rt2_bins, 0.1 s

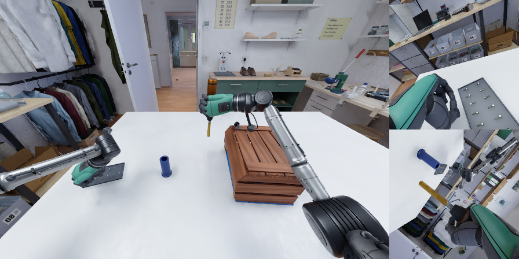R 674 -31 1054, 85 50 -14, -52 84 -15, 0, tips 35 63 103, 20 37 68, 5 35 69, -9 32 65, -22 30 62. L 505 402 811, 20 13 -97, 35 -93 -5, 0, tips 18 -42 103, 19 -53 104, 7 -44 67, -10 -40 60, -21 -40 54. Base. Head 0 23. Camera 175 0 1263, 83 0 -55, 0 -100 0

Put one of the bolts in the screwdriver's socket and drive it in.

0 128 128 128 128 128 128 255 128 128 128 128 128 128 128 128 128 128 128 128 128 128 128 129 124 126 125 127 126 253 128 128 128 128 128 128 128 128 128 128 128 128 128 128 128 128 128 128 128 128
